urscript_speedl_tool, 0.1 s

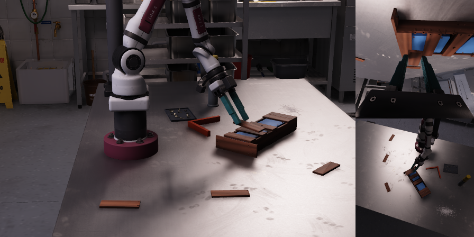R 194 525 1650, 47 81 -36, 66 -5 75, 32. Camera 621, 0 30 95, 100 1 0

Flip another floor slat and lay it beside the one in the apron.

speedl(in_tool([0.080, 0.024, 0.030, 0.01, -0.09, -0.15]), a=5)
rq_move(160)
